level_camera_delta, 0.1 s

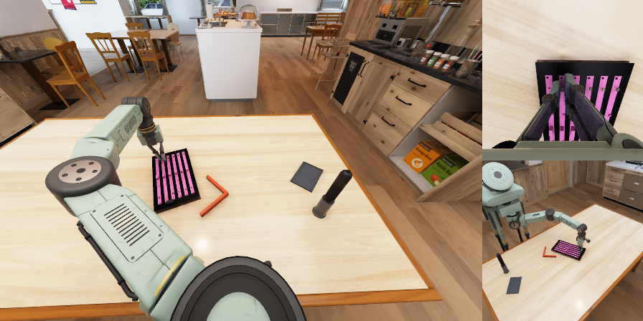R -375 519 545, -1 100 1, 92 0 39, 6. Base. Head -2 45. Camera 558, 0 71 71, 100 0 0

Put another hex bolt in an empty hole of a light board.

R501502500500500500498
